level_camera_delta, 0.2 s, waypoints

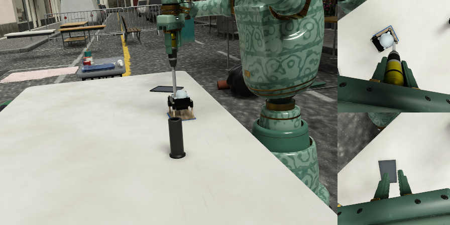R 31 193 1629, 0 100 0, -29 0 -96, 20. L -1 163 1232, -4 100 2, -53 0 -85, 31. Base. Camera 428, -2 31 95, 100 8 0

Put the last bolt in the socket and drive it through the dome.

R500499500499501500500 L500502500500499499490 B500500500
